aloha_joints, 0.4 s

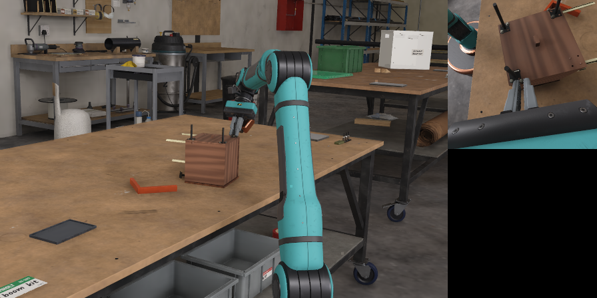R joints 49 20 83 20 108 33, 561 -467 162, -9 58 -81, 99 15 1, 8. Base. Camera -501 1337 555, 51 -83 -21, -85 -53 3
[0.854, 0.345, 1.449, 0.341, 1.882, 0.573, 0.07, 0.000, 0.000, 0.000]

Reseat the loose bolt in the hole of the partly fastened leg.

[0.858, 0.352, 1.418, 0.342, 1.907, 0.577, 0.06, 0.000, 0.000, 0.000]
